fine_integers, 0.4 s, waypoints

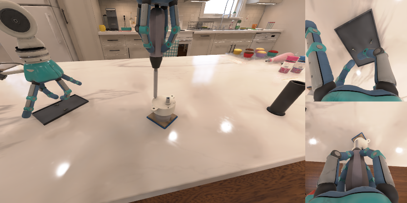R 452 -38 211, 0 1 -100, -58 -81 -1, 25, tips 0 -17 122, 20 0 122, 0 21 122, -18 0 122. L 500 278 47, 0 0 -100, 27 96 0, 13, tips 0 13 111, 96 0 109, 0 -13 111, -96 0 108. Base. Head -5 35. Camera 165 -7 254, 82 -7 -57, -8 -100 0
45232,-3824,21140,-29782,9514,-3,2467,0,-1678,12217,1970,0,12225,0,2129,12174,-1835,0,12196,50046,27800,4659,4344,31105,72,1262,0,1295,11114,9597,0,10883,0,-1307,11133,-9644,0,10839,0,0,0,-849,6117

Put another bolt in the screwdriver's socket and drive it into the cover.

45217,-3917,20569,-29807,9519,29,982,200,1222,10214,-2226,-300,8624,800,-1672,9183,1672,-400,9325,50077,27797,4661,4342,31111,71,1280,0,1306,11115,9529,0,10889,0,-1319,11129,-9647,0,10858,0,1,0,-822,6117
